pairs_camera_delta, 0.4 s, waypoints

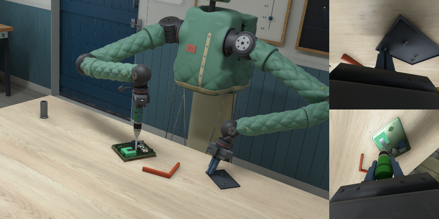R -121 38 1867, -9 93 35, -18 -36 91, 36. L 206 278 1832, -41 91 6, 62 33 -71, 3. Base. Camera 898, 9 -93 -35

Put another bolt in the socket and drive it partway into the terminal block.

R: position x=+0 y=-1 z=+0 grip=-10 | L: position x=+0 y=+1 z=+0 rotation rx=-0.4 ry=-0.1 rz=+0.2 grip=-3 | base forward=+0 left=+0 turn_left=+0.0
